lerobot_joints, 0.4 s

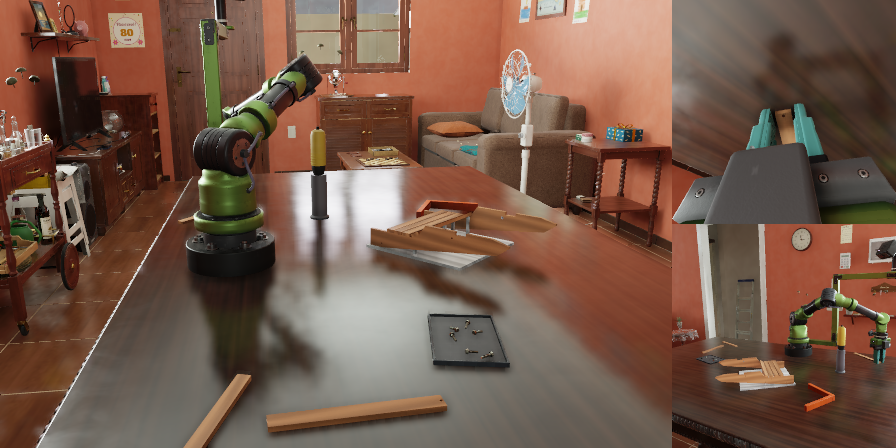R joints -50 63 65 95 -85 78 60, -18 460 12, 0 0 -100, 78 -62 0, 25. Camera 73 -1130 382, 11 96 -27, 99 -12 -2
{"j1.pos": -50.2, "j2.pos": 63.2, "j3.pos": 65.3, "j4.pos": 94.9, "j5.pos": -84.5, "j6.pos": 77.8, "j7.pos": 60.0, "grip.pos": 27}

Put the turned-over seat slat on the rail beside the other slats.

{"j1.pos": -49.6, "j2.pos": 61.1, "j3.pos": 66.8, "j4.pos": 97.7, "j5.pos": -83.5, "j6.pos": 78.1, "j7.pos": 61.8, "grip.pos": 38}
